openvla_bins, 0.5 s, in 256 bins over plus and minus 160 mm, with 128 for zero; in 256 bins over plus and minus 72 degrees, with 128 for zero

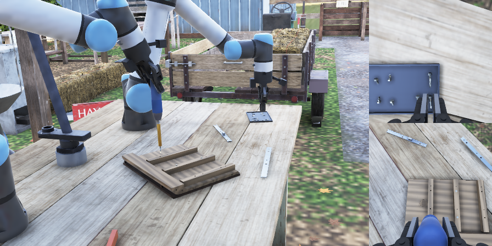R -90 -116 1251, 40 77 50, 57 21 -79, 32. L 329 -72 1719, 4 95 30, -4 30 -95, 6. Camera 524, -5 -95 -30

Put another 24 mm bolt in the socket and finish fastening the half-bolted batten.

127 136 129 128 128 128 66 128 128 128 128 128 128 24
